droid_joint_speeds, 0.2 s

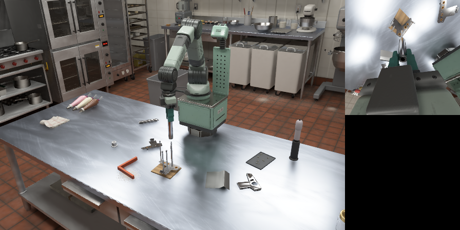R joints -23 27 -12 100 6 54 48, 463 89 308, 0 0 -100, -64 -77 0, 24. Camera 1507 891 947, -72 -54 -43, -59 81 -4

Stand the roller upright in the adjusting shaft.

[0.01, 0.05, 0.01, 0.02, 0.01, -0.07, -0.01, 1.00]
